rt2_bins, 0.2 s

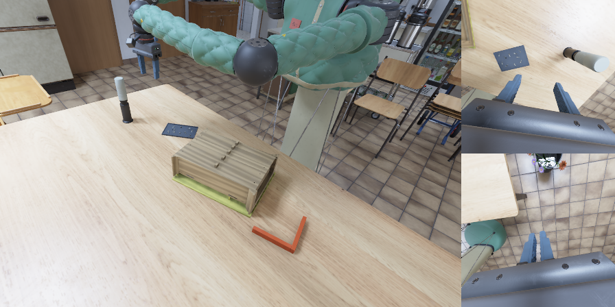R 545 -753 243, 0 1 -100, 29 -96 -1, 9. L 753 -226 250, -1 0 -100, 41 -91 -1, 66. Base. Camera 1028 725 621, -48 -61 -63, -83 55 9

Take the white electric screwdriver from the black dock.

0 128 128 128 128 128 128 233 158 106 129 127 129 133 103 128 128 128
